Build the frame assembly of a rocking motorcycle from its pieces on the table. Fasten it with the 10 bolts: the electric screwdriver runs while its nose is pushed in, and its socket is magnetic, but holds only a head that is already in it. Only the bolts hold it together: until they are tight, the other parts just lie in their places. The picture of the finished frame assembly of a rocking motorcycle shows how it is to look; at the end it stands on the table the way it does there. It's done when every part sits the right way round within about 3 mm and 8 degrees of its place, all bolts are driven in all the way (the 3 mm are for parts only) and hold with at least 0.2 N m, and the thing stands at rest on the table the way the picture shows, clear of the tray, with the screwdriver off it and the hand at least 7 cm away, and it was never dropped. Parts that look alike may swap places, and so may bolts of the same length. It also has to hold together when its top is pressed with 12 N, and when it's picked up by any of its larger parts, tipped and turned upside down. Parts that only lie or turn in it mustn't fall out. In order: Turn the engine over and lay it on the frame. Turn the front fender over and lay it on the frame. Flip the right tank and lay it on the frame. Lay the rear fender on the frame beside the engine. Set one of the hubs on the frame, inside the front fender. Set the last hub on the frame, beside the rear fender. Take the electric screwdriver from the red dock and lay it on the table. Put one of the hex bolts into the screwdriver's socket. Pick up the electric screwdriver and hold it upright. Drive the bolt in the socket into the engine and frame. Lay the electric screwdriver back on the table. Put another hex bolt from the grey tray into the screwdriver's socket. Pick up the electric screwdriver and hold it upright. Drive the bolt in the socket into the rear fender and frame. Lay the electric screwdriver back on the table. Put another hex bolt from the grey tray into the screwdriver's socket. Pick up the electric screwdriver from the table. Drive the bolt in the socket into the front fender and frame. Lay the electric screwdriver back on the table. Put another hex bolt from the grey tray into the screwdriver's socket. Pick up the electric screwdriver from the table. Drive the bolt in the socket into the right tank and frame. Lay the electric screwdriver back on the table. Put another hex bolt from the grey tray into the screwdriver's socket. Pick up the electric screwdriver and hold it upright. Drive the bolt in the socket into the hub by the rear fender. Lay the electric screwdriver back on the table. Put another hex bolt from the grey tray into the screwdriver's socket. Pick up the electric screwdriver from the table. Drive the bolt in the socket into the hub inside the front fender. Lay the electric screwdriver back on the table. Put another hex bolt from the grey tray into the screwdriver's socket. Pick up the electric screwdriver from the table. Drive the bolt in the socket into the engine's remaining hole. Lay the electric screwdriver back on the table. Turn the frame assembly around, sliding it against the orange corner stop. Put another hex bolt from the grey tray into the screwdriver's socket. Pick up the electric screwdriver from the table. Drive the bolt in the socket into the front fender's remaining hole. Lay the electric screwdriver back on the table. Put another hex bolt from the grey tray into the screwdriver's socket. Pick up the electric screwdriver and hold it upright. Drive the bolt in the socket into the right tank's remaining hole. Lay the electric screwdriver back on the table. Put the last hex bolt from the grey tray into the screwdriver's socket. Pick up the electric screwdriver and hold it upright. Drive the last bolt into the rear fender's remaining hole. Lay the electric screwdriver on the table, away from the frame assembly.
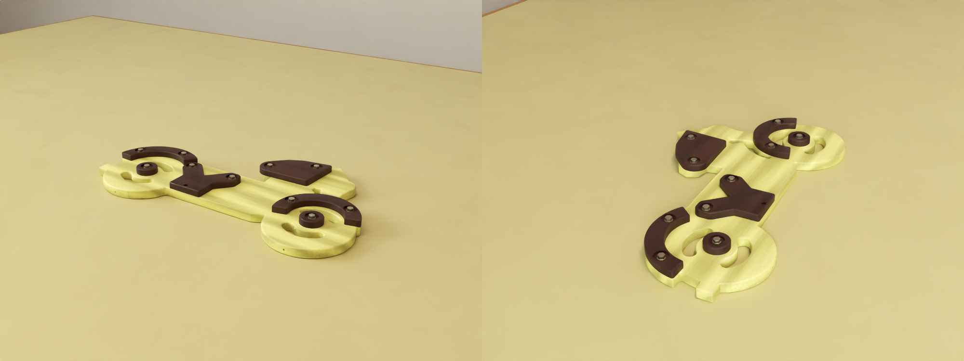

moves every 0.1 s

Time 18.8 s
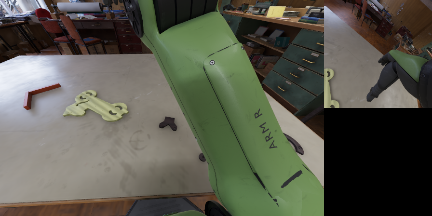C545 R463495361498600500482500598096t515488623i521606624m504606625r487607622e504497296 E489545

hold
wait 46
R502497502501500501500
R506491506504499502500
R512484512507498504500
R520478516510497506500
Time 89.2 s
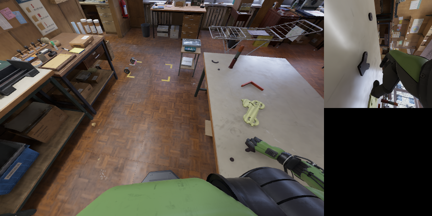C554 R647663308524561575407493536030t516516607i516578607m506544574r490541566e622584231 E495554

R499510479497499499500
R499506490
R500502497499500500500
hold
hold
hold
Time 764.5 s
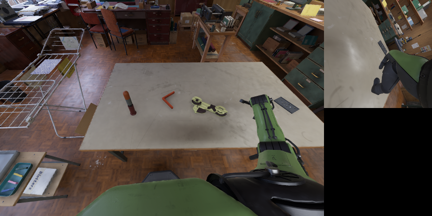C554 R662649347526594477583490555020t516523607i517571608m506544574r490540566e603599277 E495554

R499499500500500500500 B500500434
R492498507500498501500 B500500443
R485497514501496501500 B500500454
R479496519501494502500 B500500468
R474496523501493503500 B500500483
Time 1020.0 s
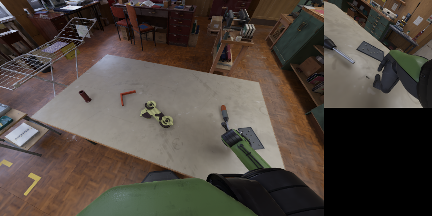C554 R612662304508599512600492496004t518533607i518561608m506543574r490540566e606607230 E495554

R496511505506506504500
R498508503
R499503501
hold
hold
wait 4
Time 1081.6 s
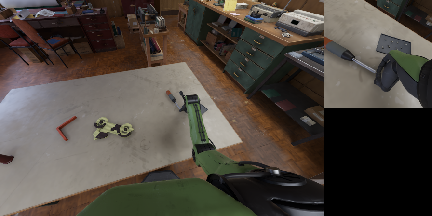C554 R539667367451587503576542549000t518540606i519553607m507545564r490542557e549624280 E495554

R500500499
R501500498
R502500497499499499500
R502500497
R501500498
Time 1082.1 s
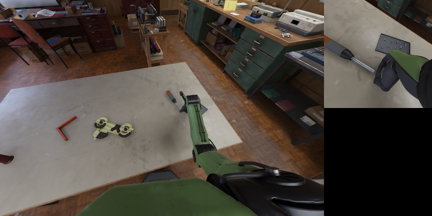C554 R540667366451587501576542550000t519540606i519553607m507545564r490542557e550624279 E495554

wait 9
R500500499
hold
hold
hold
hold
Rt500504498
hold
hold
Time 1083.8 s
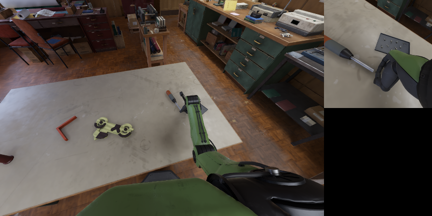C554 R540667366451587501576542550000t519541606i519553607m507545564r490542557e550624279 E495554

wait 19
Rt500503498
hold
hold
hold
hold
hold
hold
hold
hold
hold
hold
hold
hold
hold
hold
hold
hold
R500500501
R500500502
R499500503
R498500503
R498500503
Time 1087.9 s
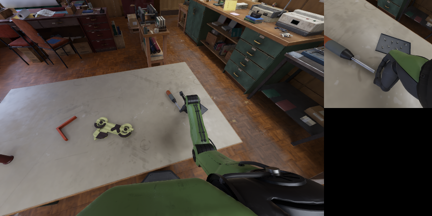C554 R540667366451587501576542550000t519540606i519553607m507545564r490542557e550624279 E495554

R499500502t499503498
R499500502
R499500502
hold
hold
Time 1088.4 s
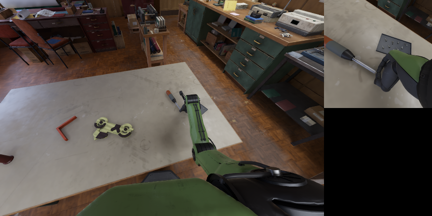C554 R539667367451587501576542550000t518540606i519553607m507545564r490542557e549624280 E495554

hold
hold
Rt501504498
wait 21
R499500502500500500500
hold
hold
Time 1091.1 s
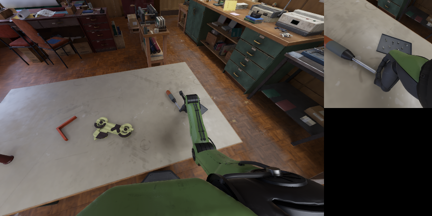C554 R539667368451587501576542550000t518540606i519553607m507545564r490542557e549624281 E495554

hold
R500499501
hold
hold
Rt502504498
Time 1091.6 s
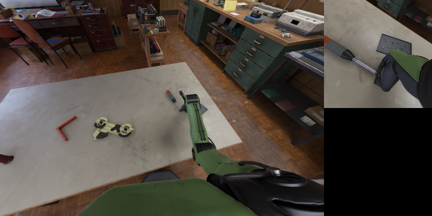C554 R539667368451587501576542550000t518540606i519553607m507545564r490542557e549624281 E495554

R500500500
R500500500501499500500
R500500500
R500500499501499500500
R501500499501499500500
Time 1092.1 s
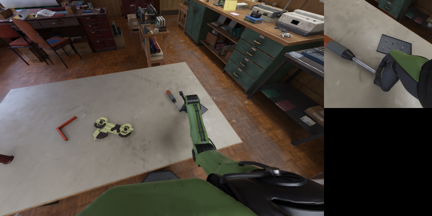C554 R539667367451587502575541551000t519540606i519553607m507545564r490542557e550624280 E495554

R501501498501499499500
R501500498501499500500
R501500498501499500500
R501500499501499500500
R500501499501499500500
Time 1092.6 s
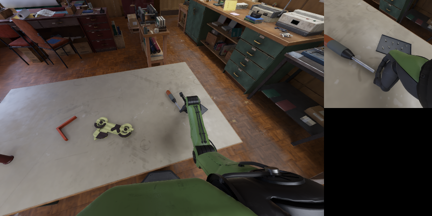C554 R540667367452588503575539553000t519540606i520553607m507545564r490542557e550625278 E495554

R500501499501499500500
R501500498501499500500
R501500498501500500500
R500500499501500500500
hold
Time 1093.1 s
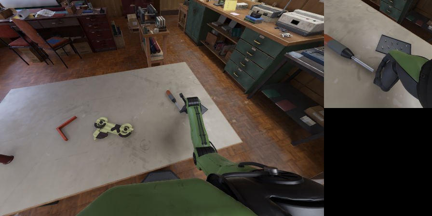C554 R540668366452588504575538554000t519540606i520553607m507545564r490542557e550625277 E495554

hold
hold
hold
hold
hold
hold
hold
hold
Rt500503498
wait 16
Rt500503499
hold
hold
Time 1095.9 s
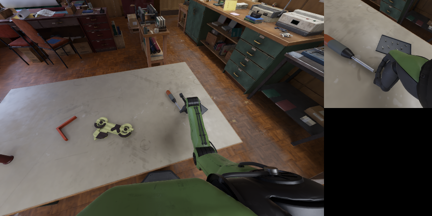C554 R540668366452588504575538555000t519540606i520553607m507545564r490542557e550625276 E495554

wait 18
R501500499t499503498
R502500497
R503500494
R503500493500500499500
R503500494
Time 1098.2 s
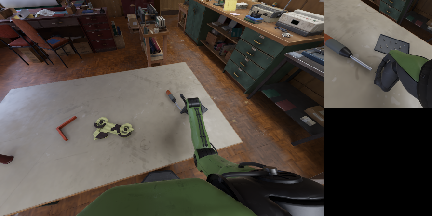C554 R541668364453588504575538554000t518540606i519553607m507545564r490542557e551626275 E495554

hold
hold
hold
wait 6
R500499499500499500500
R500498499501496499500
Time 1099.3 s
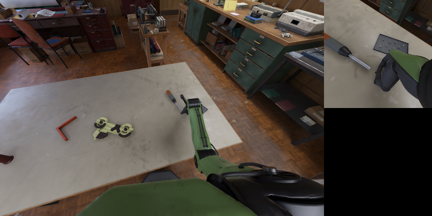C554 R542667363453588504575537555000t518540606i519553607m507545564r490542557e551626274 E495554

R500498498503493497500
R501497496504489496500
R501496494505487494500
R501495495506486494500
R501496495506485493500t500503498
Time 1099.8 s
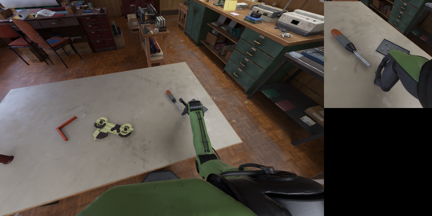C554 R542666361461592502564525573000t518540606i519553607m507545564r490542557e553628269 E495554

R501498494506485493500
R501499494505486493500
R501500494505486492500
R501501495505485492500
R501501494505486491500
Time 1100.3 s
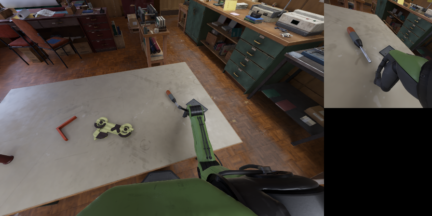C554 R543665358473596503547511588000t518540606i519553607m507545564r490542557e554630263 E495554

R502502494505486492500t501503499
R501504495504488492500
R501507496503490493500
R500511498501494496500
R500513498500497498500t500502499i500498499
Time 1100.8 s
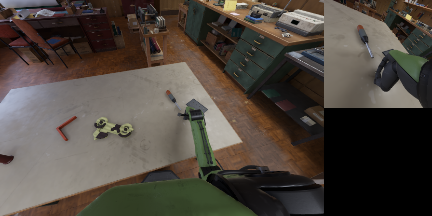C554 R545669356485599504529500596000t519540606i519553607m507545564r490542557e555631258 E495554

R500509499t500501500i500499500
Rt500499500i500501500
Rt500497500i500503500
Rt500495500i500504500
Rt500493500i499508500m500499504r500499503
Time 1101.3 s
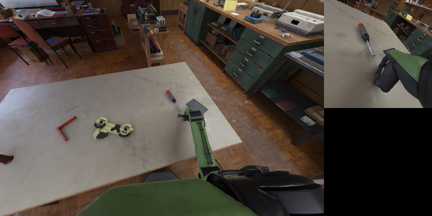C554 R545671356485599504528500596000t519537606i519557607m507545564r490542557e555631257 E495554

Rt499494500m500500506r500499505
Rm500500506r500498506
Rm500500506r500499505
Rr500499504
R500498500r500500502
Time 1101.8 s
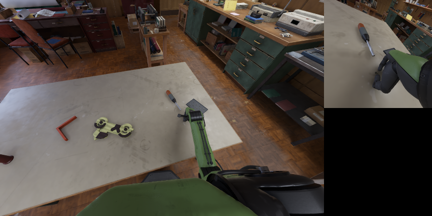C554 R545671356485599504528500596006t518532606i518562607m507544573r490540565e555631257 E495554

R500491500r500500501
R500484501
R499479501501500499500
R500481500502500499500m500500501
R500488499
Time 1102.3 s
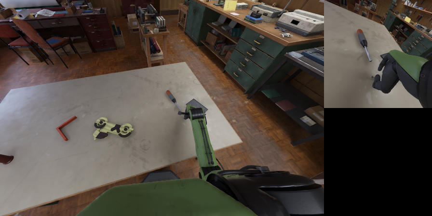C554 R545662356486599506528498596006t518532606i518562607m507544574r490540566e555631258 E495554

hold
R499500500500500500500
hold
hold
R500500500
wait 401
Rt500501500i500498500
R505500498500501499500t500502499m500500499
R510500497499501498500t500504499i500497499m500500497r500500497
